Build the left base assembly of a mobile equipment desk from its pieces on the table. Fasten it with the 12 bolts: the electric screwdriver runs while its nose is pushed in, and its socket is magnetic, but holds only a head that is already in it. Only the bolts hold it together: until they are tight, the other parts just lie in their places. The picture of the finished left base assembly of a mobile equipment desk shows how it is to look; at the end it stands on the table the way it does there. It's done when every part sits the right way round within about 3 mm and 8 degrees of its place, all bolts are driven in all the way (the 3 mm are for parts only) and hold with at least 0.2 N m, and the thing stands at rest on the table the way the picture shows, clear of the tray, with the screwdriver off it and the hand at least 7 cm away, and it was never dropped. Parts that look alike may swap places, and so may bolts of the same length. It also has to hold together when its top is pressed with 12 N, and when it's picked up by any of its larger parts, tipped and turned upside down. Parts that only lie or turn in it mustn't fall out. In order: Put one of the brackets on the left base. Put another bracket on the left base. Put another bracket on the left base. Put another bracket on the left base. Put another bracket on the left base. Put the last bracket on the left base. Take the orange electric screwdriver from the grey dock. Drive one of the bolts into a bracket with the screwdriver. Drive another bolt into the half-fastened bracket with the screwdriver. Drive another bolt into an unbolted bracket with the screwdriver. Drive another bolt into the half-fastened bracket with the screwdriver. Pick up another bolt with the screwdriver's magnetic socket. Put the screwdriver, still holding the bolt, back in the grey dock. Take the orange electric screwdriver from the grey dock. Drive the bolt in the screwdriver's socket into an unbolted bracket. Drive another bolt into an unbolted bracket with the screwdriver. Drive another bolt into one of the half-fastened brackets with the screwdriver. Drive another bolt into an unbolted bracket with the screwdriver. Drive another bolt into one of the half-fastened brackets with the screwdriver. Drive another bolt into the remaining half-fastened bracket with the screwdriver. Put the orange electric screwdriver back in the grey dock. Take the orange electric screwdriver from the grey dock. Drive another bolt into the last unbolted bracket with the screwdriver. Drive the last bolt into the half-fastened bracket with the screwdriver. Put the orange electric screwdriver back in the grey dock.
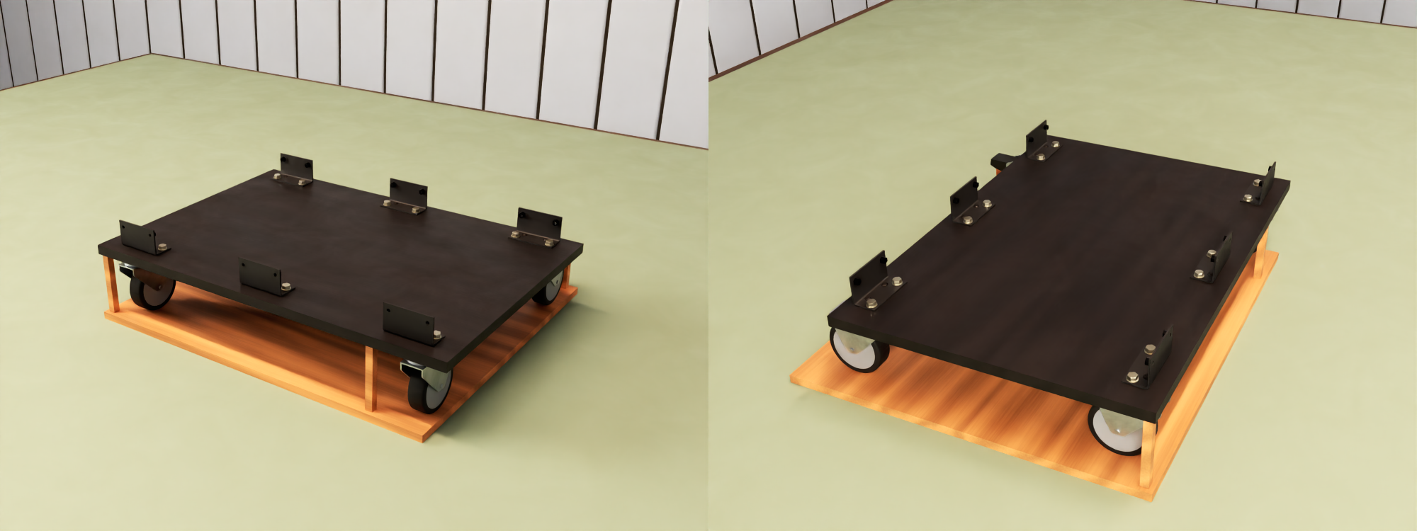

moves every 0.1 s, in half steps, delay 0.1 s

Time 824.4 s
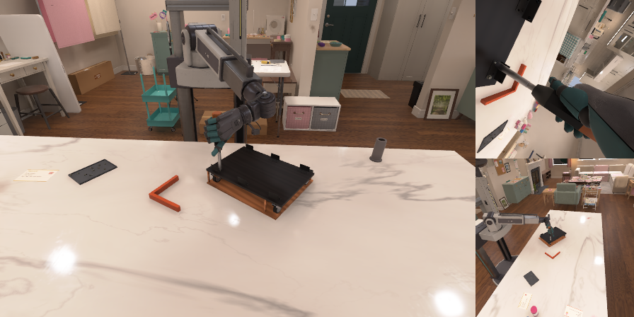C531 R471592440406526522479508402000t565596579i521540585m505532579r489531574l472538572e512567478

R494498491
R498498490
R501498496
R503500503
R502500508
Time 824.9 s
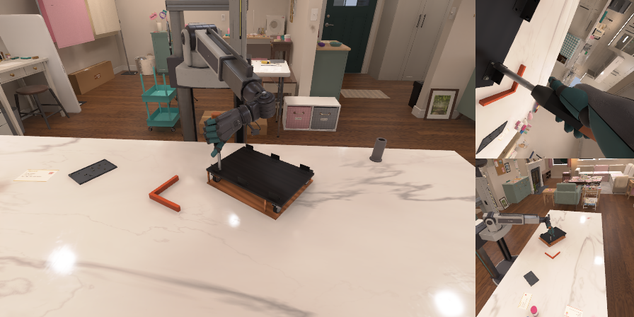C531 R471591438406526522480509402000t566595579i521540585m505532579r489531574l472538572e512567476

hold
R494500499
R493502497
R493504497
R496504499
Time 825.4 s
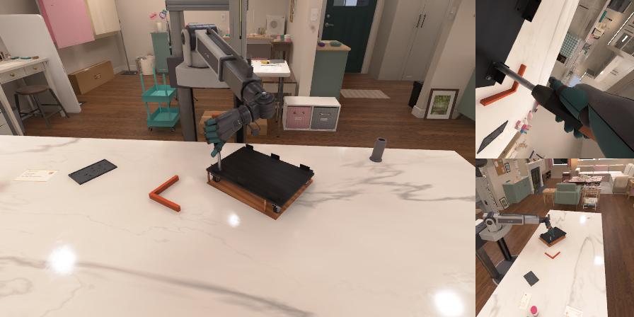C531 R471592439406526522480508402000t565596579i521540585m505532579r489531574l472538572e512567477

R494506501
hold
R496506499
R498506498
R500508498
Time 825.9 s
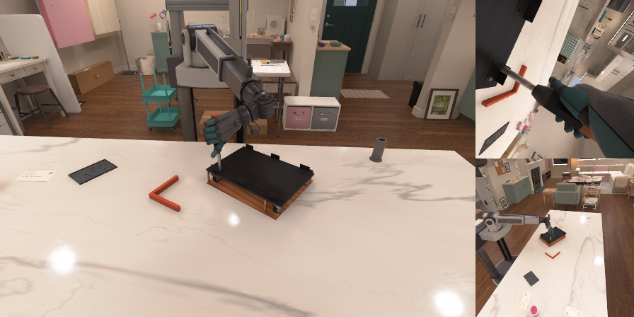C531 R471593439406527522480508402000t565596579i521540585m505532579r489531574l472538572e511567477

hold
R500506500
hold
hold
R497504497
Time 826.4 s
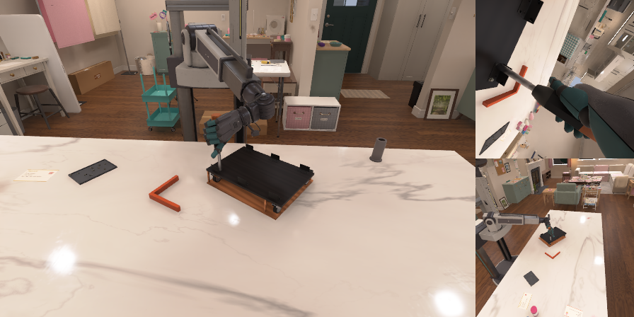C531 R471593439406527522480508402000t565596579i521540585m505532579r489531574l472538572e512568477

hold
R498506498
R498506498
hold
R498506498
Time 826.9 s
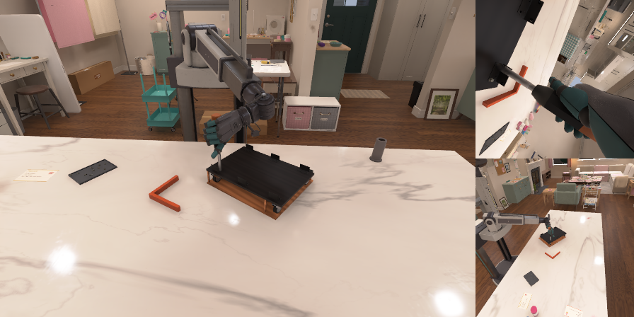C531 R471593439406527522480508402000t565596579i521540585m505532579r489531574l472538572e512568477

hold
hold
R498506498
hold
hold
